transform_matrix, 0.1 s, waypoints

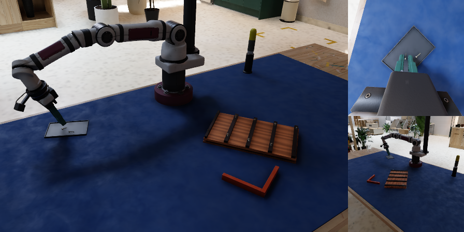R 15 -491 41, -9 33 -94, 97 26 -1, 10. Camera 1036 -634 653, -72 45 -53, 52 85 1
matrix: -0.237 0.967 -0.094 0.015 0.908 0.255 0.333 -0.491 0.346 -0.007 -0.938 0.041; gripper: 0.010

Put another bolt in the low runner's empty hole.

matrix: -0.240 0.966 -0.092 0.015 0.908 0.257 0.332 -0.492 0.344 -0.003 -0.939 0.021; gripper: 0.009
